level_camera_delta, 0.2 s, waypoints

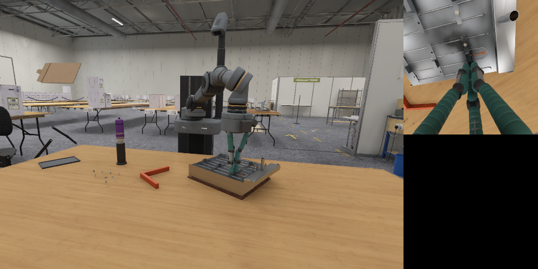R 116 244 640, -1 100 2, 98 1 -20, 6. Base. Camera 1086, 0 19 98, 100 -2 0

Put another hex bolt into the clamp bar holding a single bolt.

R500503500500500500494 B500500500
